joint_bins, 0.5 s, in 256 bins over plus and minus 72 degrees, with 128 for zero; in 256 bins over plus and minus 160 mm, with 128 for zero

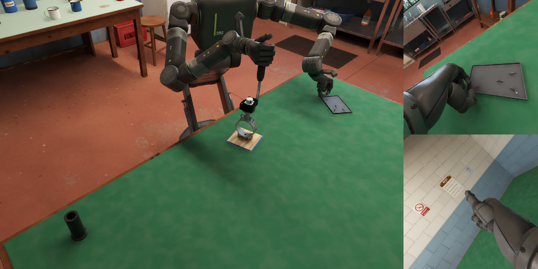R joints 57 21 -44 114 -8 -55 137, 588 -7 403, 58 81 9, 80 -58 12, 0, tips 66 95 80, 22 41 71, 5 37 68, -11 36 67, -29 47 73. L joints 74 60 -92 107 52 -108 163, 416 407 23, 17 8 -98, 35 -94 -2, 4, tips 18 -33 106, 18 -61 108, 6 -44 74, -10 -40 66, -21 -39 59. Torso joints 246. Base. Camera 1429 -578 835, -73 24 -64, 31 95 0

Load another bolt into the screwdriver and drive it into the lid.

132 128 128 128 131 126 127 0 128 128 128 128 128 128 128 128 128 128 128 128 128 128 128 128 128 128 128 128 128 128 12 128 128 128 128 128 128 128 128 128 128 128 128 128 128 128 128 128 128 128
